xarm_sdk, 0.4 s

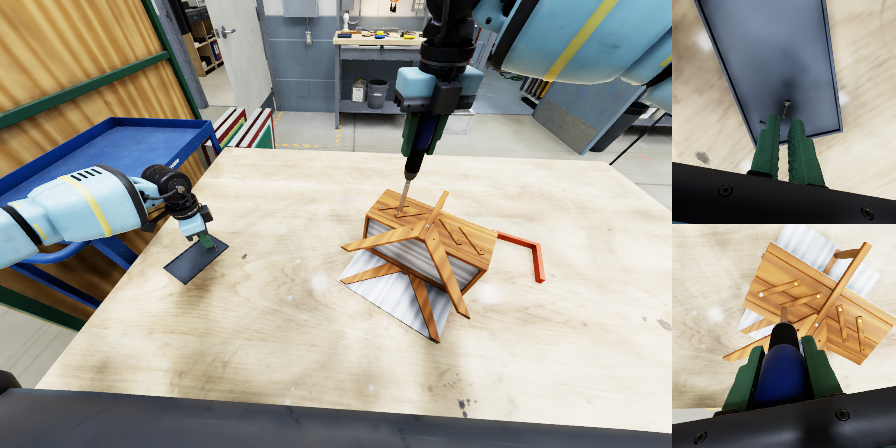R 582 -125 335, 0 0 -100, 17 -99 0, 34. L 571 396 33, 0 0 -100, 83 56 0, 10. Base. Head 3 48. Camera 194 4 546, 67 4 -74, 5 -100 0
right.set_servo_cartesian([581.7, -125.5, 335.3, 179.8, -0.1, 9.9])
right.set_gripper_position(263)
left.set_servo_cartesian([570.7, 396.1, 32.7, -179.9, 0.1, 124.2])
left.set_gripper_position(74)
base.move(0.0, 0.0, 0.0)
head.move(3.1, 47.8)

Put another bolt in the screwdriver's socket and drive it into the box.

right.set_servo_cartesian([580.9, -125.4, 333.3, 179.8, -0.1, 9.9])
right.set_gripper_position(188)
left.set_servo_cartesian([570.5, 396.2, 32.8, -179.9, 0.1, 124.2])
left.set_gripper_position(76)
base.move(0.0, -0.1, 0.0)
